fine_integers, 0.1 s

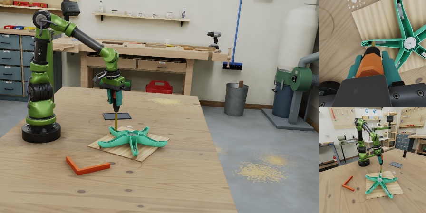R 330 48 177, 10 15 -98, 83 -55 0, 36. Camera 527 -1404 626, 1 95 -30, 100 2 7
33029,4752,17736,-26887,-14395,-2452,3580

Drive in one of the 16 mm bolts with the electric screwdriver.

32829,4726,17287,-26908,-14412,-2335,2581
